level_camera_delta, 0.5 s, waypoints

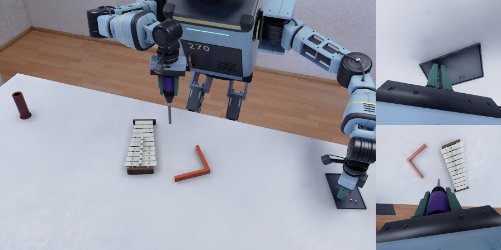R -63 697 953, -1 100 -5, -100 -1 6, 37. L 510 941 711, 0 100 0, 58 0 81, 6. Base. Camera 965, 0 67 75, 100 0 0

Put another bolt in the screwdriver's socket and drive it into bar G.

R500499500500500500464 L500508503500500500515 B500500500
